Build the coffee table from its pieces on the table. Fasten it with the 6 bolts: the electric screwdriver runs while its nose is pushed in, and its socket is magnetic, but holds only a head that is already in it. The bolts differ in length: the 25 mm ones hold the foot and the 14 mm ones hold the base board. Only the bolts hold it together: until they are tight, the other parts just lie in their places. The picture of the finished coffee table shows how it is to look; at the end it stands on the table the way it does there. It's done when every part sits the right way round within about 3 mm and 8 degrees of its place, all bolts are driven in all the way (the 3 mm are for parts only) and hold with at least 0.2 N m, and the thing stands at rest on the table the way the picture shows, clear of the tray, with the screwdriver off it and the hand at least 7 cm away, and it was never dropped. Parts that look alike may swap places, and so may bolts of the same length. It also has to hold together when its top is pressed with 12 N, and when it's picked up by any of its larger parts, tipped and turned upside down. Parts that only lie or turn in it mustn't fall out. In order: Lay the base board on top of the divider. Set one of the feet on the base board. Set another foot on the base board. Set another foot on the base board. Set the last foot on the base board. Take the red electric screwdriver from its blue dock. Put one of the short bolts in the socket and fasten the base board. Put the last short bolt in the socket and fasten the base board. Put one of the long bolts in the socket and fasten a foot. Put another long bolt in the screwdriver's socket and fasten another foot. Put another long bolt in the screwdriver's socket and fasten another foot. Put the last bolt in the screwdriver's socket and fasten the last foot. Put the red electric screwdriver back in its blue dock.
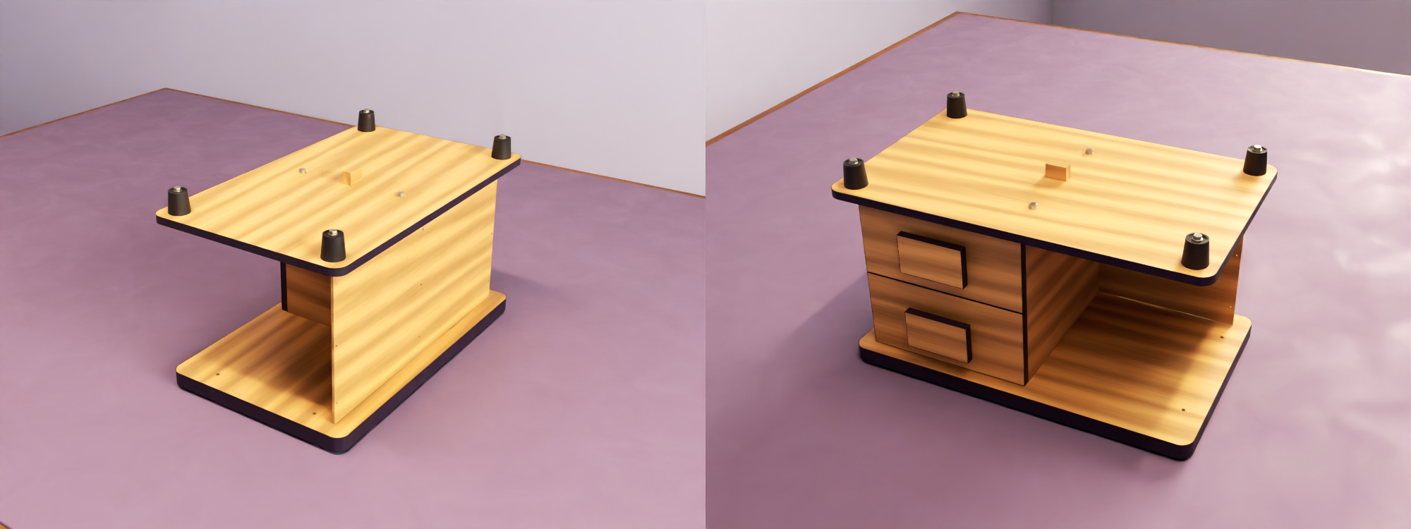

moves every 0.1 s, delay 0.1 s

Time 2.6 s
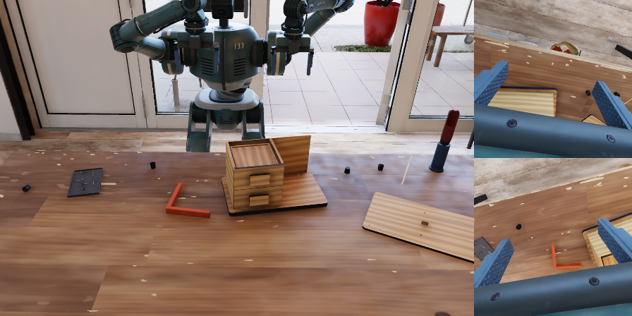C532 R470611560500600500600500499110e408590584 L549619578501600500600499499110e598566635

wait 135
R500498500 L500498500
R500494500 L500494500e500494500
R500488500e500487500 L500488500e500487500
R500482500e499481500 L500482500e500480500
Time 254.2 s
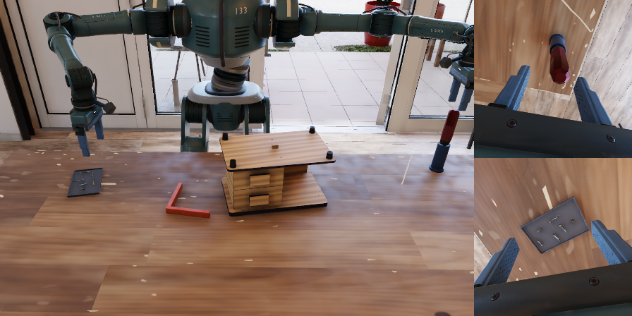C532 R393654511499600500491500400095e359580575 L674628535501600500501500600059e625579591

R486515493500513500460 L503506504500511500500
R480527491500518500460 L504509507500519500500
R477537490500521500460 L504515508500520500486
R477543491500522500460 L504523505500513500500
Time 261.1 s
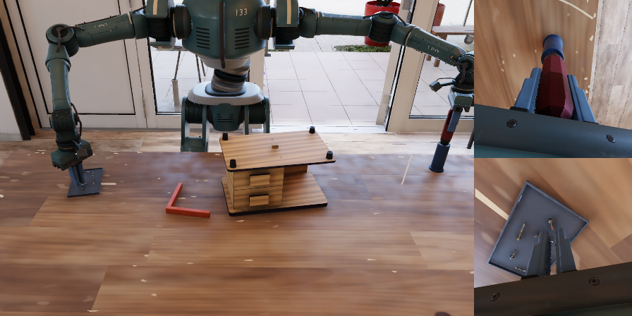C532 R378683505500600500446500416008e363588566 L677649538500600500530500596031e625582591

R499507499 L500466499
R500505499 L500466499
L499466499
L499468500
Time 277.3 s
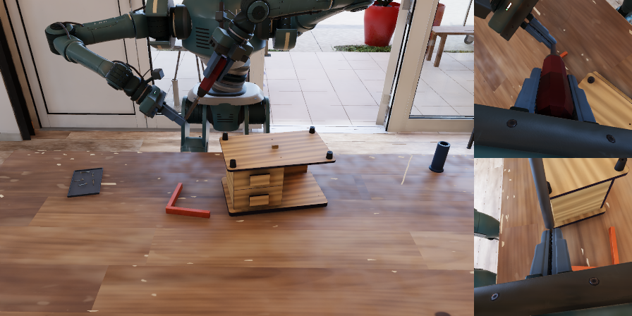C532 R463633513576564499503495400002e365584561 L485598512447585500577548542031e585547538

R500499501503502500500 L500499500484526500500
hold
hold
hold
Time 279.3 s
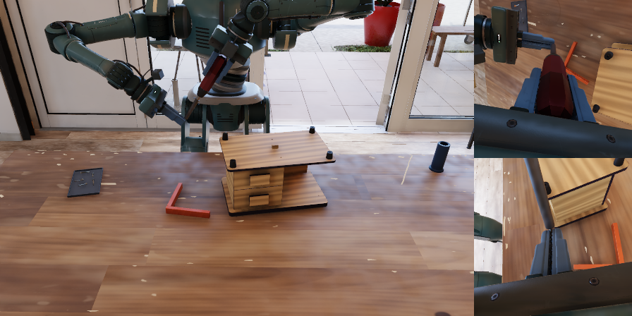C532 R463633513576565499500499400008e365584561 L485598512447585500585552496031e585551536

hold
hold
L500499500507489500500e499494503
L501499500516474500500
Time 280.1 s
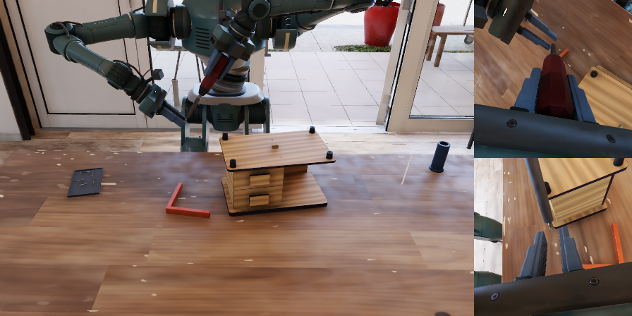C532 R463633513576565499500499400018e365584562 L486596512448585500575546547031e586547539

R494501501500497501500 L527492501520462492500
R487502502500493504500 L533497502519461489500
R474505503499485508500 L535499503518460488500e505479520
R461507505498477512500 L536501504516460488500
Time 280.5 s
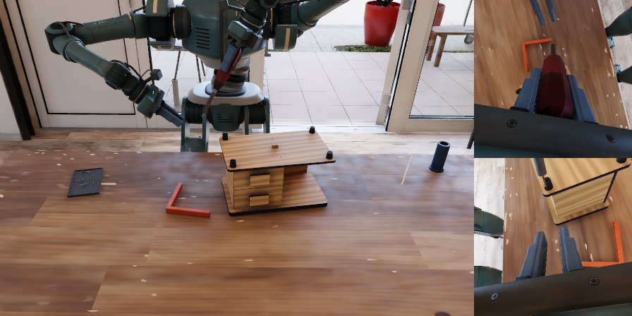C532 R460634514575567503504500400018e365584562 L498592513458591499539519590031e588539546

R453510506497472514500 L535502504510471487500
R450513507495470515500 L534504504504487487500
R450517507493470515500e502494497 L534504502501497487500e504494511
R451522507492471514500 L534505501500500488500
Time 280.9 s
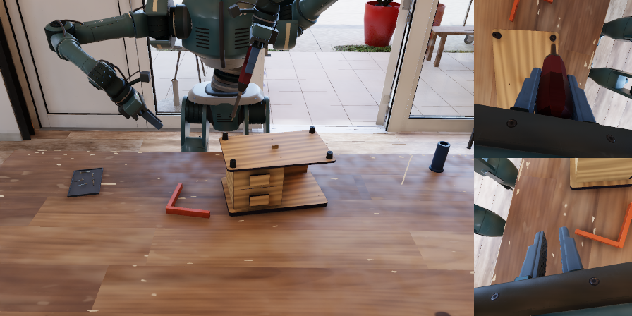C532 R442637516556580524541499409018e365583561 L512594515475597500500501600031e590533554

R452526506491472513500 L533505501500501488500
R452527507491472511500 L533507501500501487500
R452528506490472510500 L526510501499501489500
R452529504489473509500 L517513501499500493500
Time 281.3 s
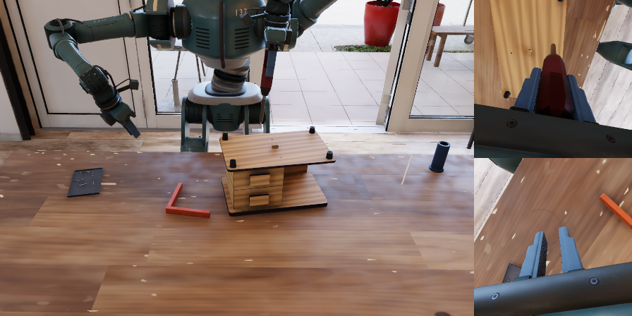C532 R422647518528591530574499433018e364582562 L527596515493600500501500600031e593532557

R454528504487473508500 L509515500500500496500e503508494
R455527504486473506500 L503515499
R456526504486473505500 L500512499
R454526504486473504500 L499507501
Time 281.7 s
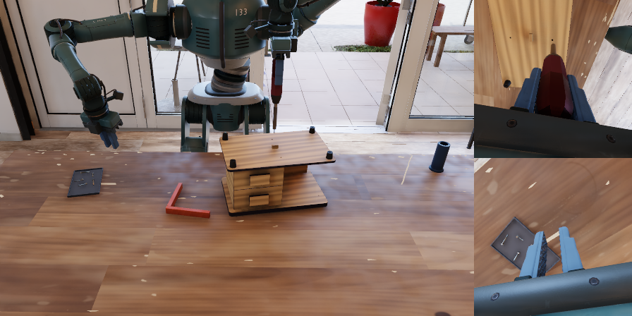C532 R402659520508598520595499468018e361584570 L532603515501600499501501600031e594534555

R457528504487475502500 L499503501
R463532504489479501500
R475533503492486501500 L500499500
R488532501496493500500
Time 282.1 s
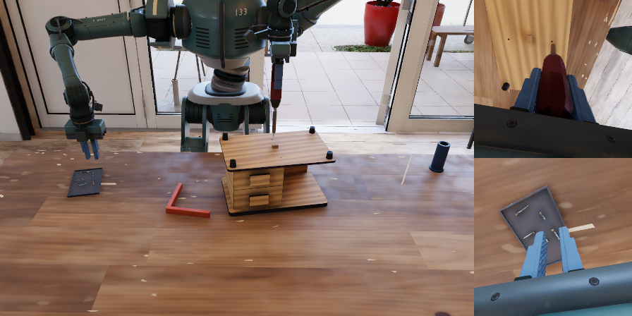C532 R383673521500600502600500506018e357585583 L531605515501600499501501600031e594535555

R497525500
R500516500e502501491
R500508500
hold
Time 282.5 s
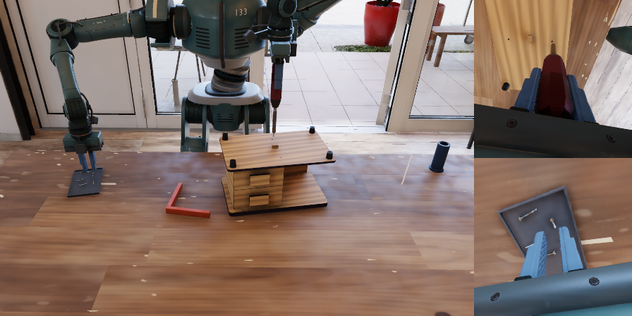C532 R381682522500600500600500510018e358587580 L532605515501600499501501600031e594535555

hold
hold
hold
hold
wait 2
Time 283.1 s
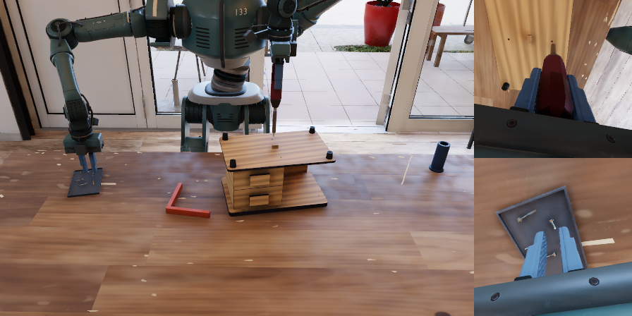C532 R381683521500600500600500510018e358586580 L532605515501600499501501600031e594535555

hold
hold
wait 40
L499500499
L498500497
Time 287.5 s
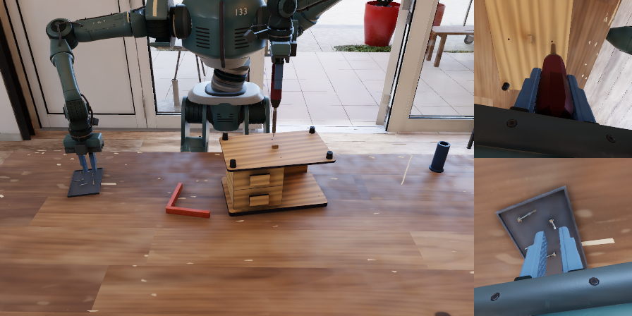C532 R381683521500600500600500509018e358586580 L532605515501600499501501600031e594535555

L497501497
L498503498
hold
hold
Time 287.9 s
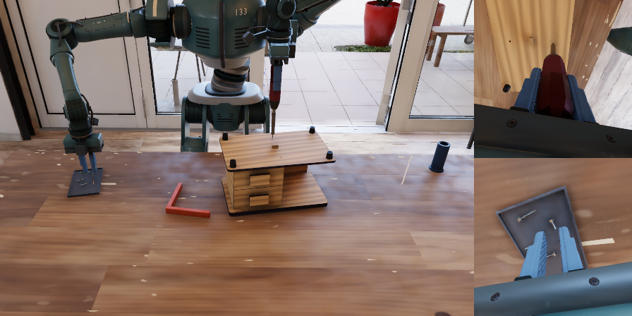C532 R381683521500600500600500509018e358586580 L531606514500600499501501600031e593535553

L500499501
hold
hold
hold
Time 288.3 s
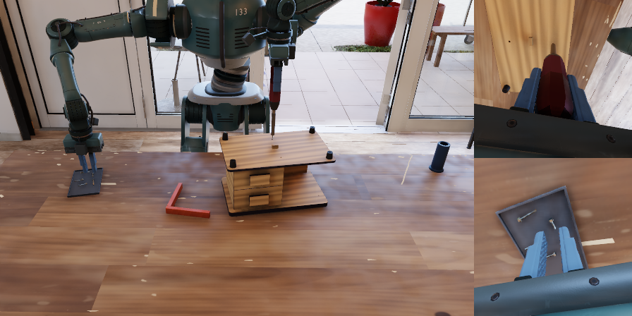C532 R381683521500600500600500509018e358586580 L531607514501600499501501600031e593535553

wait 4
L500500500
L500501499
L501502499
L501503500
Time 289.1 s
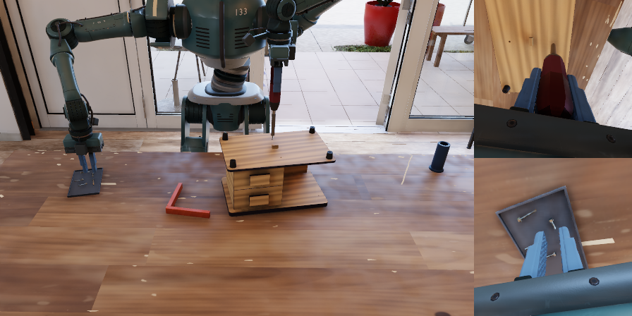C532 R381683521500600500600500509018e358586580 L531607514500600499501501600031e593535553

L501504501
L500505501
L499505500
L499504500
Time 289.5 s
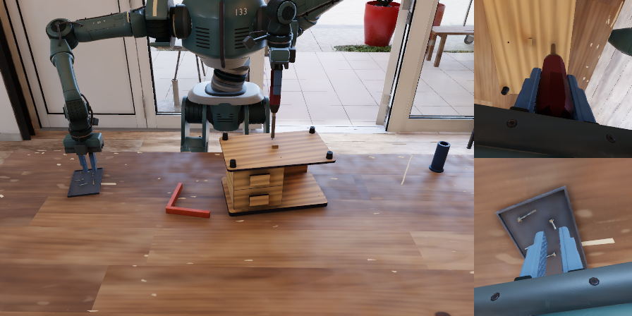C532 R381683521500600500600500509018e358586580 L531609514500600499501501600031e593536553

L500499500
hold
hold
hold
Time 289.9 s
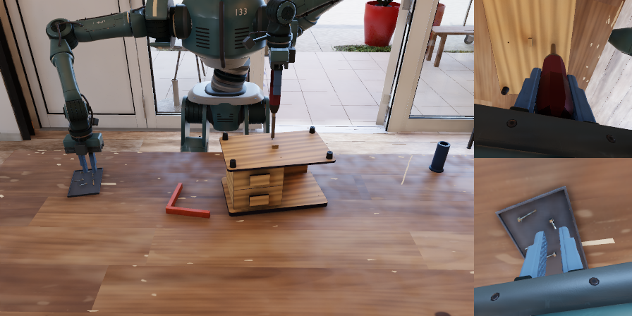C532 R381683521500600500600500509018e358586580 L531609514500600499501501600031e593536553

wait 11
L500500501
L499500501
L498500500
L499500499
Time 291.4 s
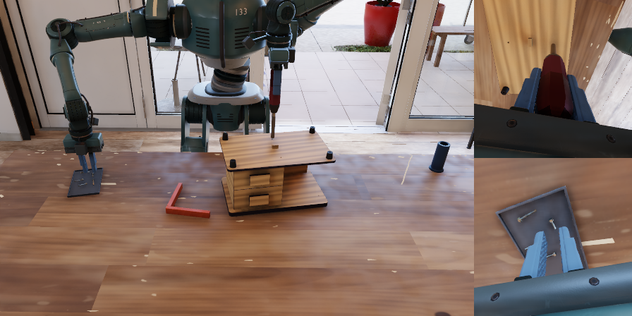C532 R381683521500600500600500509018e358586580 L531609515501600499501501600031e593536553

L500500498
hold
L501500499
hold
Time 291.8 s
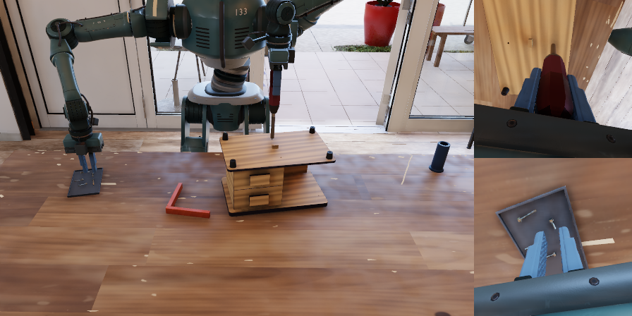C532 R381683521500600500600500509018e358586580 L531609514500600500501500600031e593536552

L502500500
hold
L501500501
L500500502
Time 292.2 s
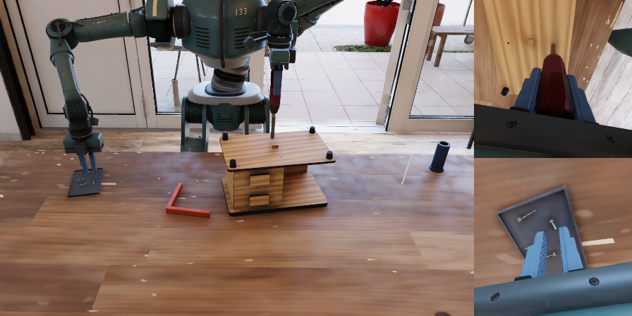C532 R381683521500600500600500509018e358586580 L531609514500600500501500600031e594537553

hold
L500500500
L500500499
hold
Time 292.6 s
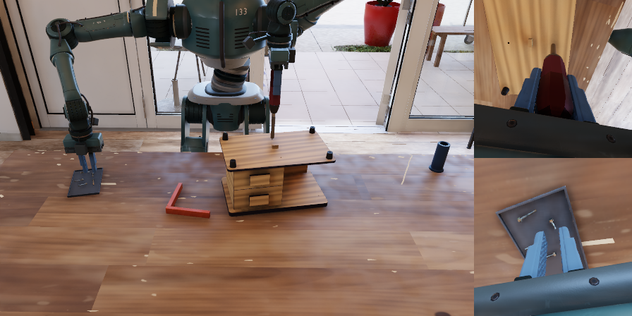C532 R381683521500600500600500509018e358586580 L531609514500600499501501600031e594537553

hold
hold
hold
Le519552479
hold
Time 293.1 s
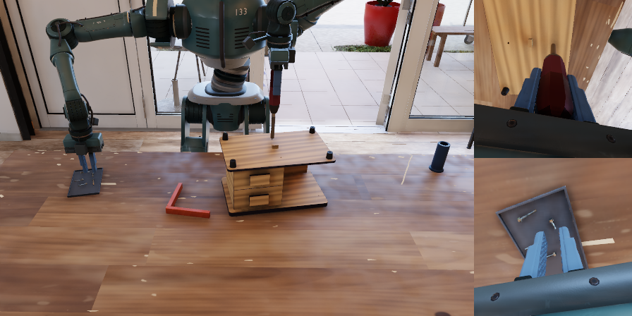C532 R381683521500600500600500510018e358586580 L530609514500600499501501600031e593537552

hold
hold
hold
hold
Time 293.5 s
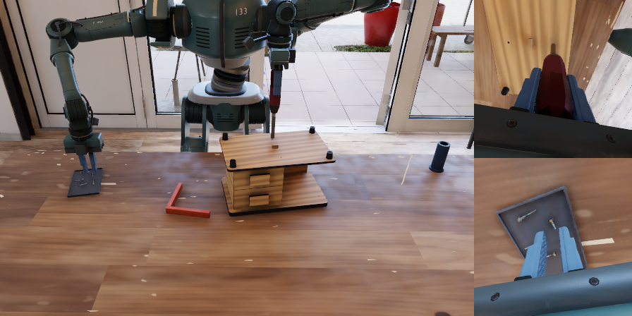C532 R381683521500600500600500510018e358586580 L531609514500600499501501600031e598550547

hold
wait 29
L500502500
L499504500
hold
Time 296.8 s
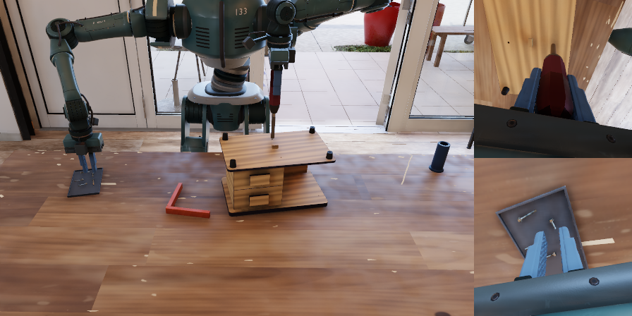C532 R381683521500600500600500510018e358586580 L531609514500600499501501600031e598550547

L500504500
L501504500
L501505500
hold
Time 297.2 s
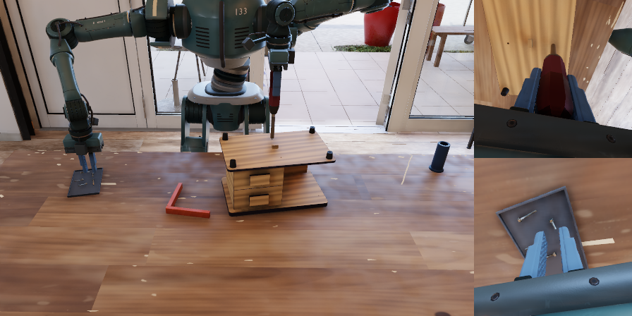C532 R381683521500600500600500509018e358586580 L531610514500600499501501600031e598550547

hold
hold
hold
hold
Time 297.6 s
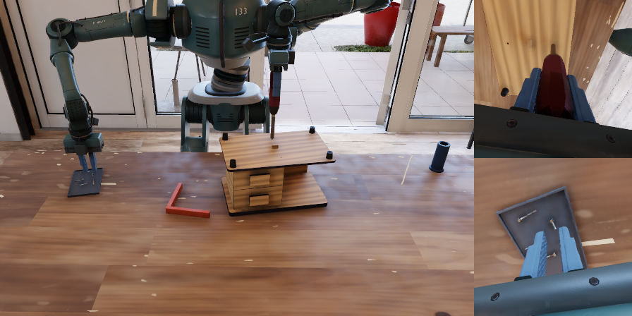C532 R381683521500600500600500509018e358586580 L531610514500600499501501600031e598550547

hold
Le504525492
hold
L501504499
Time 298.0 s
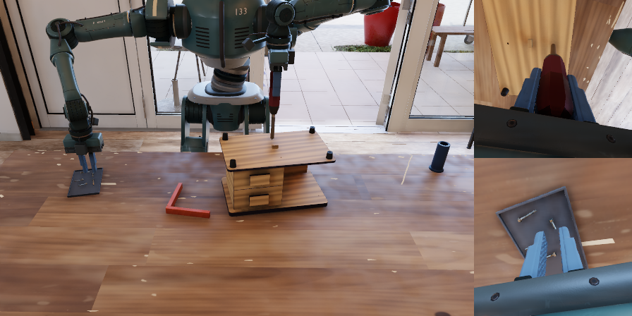C532 R381683522500600500600500510018e358586580 L530610514501600499501501600031e599553546

hold
hold
L500504500
L501505500
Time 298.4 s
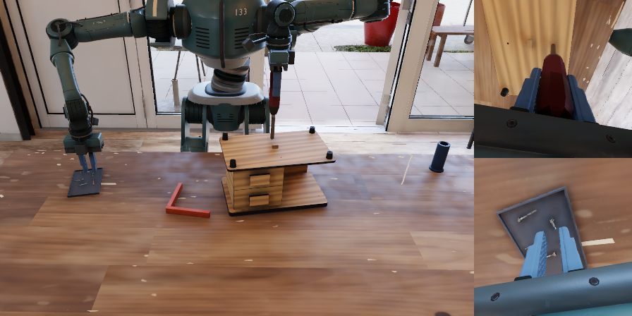C532 R381683521500600500600500509018e358586580 L530610514500600499501501600031e599556545

hold
L501505499
hold
L500505500
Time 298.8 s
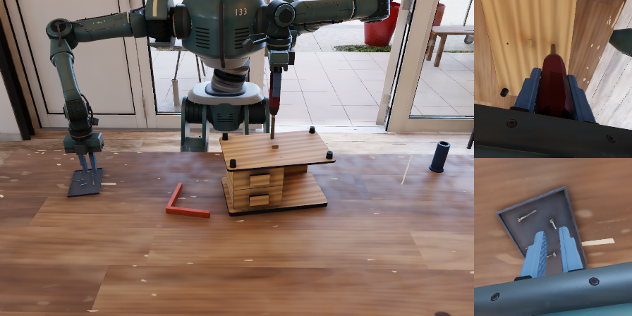C532 R381683521500600500600500509018e358586580 L531611514500600499501501600031e599556545

hold
hold
hold
hold
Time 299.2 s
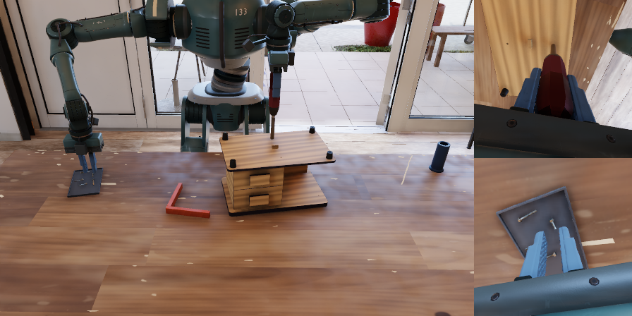C532 R381683522500600500600500509018e358586580 L530611514500600499501501600031e599556545

Le502517495
hold
hold
hold
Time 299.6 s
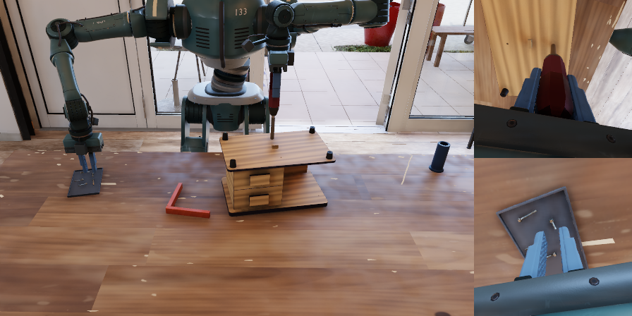C532 R381683521500600500600500509018e358586580 L530611514501600499501501600031e600560544

hold
L501505499
hold
L501505500
